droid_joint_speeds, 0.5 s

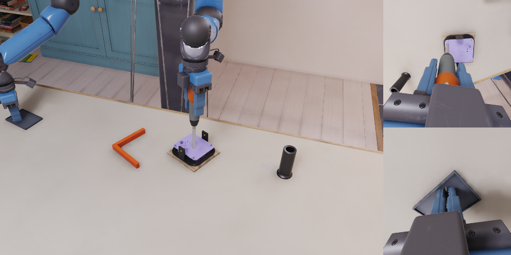R joints 24 20 53 0 -73 22, 493 -401 16, -1 0 -100, -72 -70 1, 8. L joints 10 12 102 0 -110 -51, 508 289 220, 7 1 -100, -65 -75 -6, 37. Torso joints 791. Base. Camera 1296 537 807, -74 -24 -62, -31 95 0

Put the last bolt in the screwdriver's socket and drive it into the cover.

[0.01, -0.01, 0.00, 0.01, 0.01, -0.01, 0.92, 0.00, 0.00, 0.00, 0.00, 0.00, 0.00, 0.71, 0.000, 0.000, 0.000, 0.000]
